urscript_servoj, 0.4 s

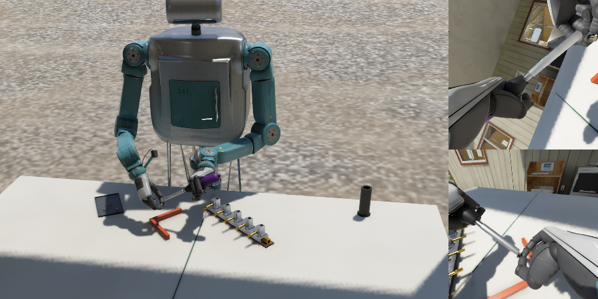R joints 12 13 -22 94 36 -59 31, 443 -60 833, -18 62 -77, 98 6 -19, 0, tips 18 41 106, 19 54 108, 6 45 62. L joints 7 10 -45 95 -74 -50 60, 493 94 892, 72 31 -62, -69 29 -66, 0, tips 35 -64 103, 20 -37 68, 5 -37 67. Torso joints 379. Base. Camera 2022 437 1841, -89 -15 -43, -16 99 -2
servoj([0.2084, 0.2184, -0.3759, 1.6471, 0.6338, -1.0260, 0.5345]) # right
rq_move(255) # right
set_thumb([0.018, 0.041, 0.106]) # right
set_index([0.019, 0.054, 0.108]) # right
set_middle([0.006, 0.045, 0.062]) # right
servoj([0.1188, 0.1717, -0.7892, 1.6608, -1.2981, -0.8678, 1.0490]) # left
rq_move(255) # left
set_thumb([0.035, -0.064, 0.103]) # left
set_index([0.020, -0.037, 0.068]) # left
set_middle([0.005, -0.037, 0.067]) # left
set_torso([0.379])
set_base([0.000, 0.000, 0.0000])

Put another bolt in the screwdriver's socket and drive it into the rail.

set_thumb([0.020, 0.054, 0.098]) # right
set_index([0.023, 0.038, 0.095]) # right
servoj([0.1177, 0.1713, -0.7878, 1.6658, -1.2903, -0.8680, 1.0413]) # left
set_thumb([0.034, -0.066, 0.102]) # left
set_index([0.021, -0.045, 0.058]) # left
set_middle([0.006, -0.047, 0.057]) # left
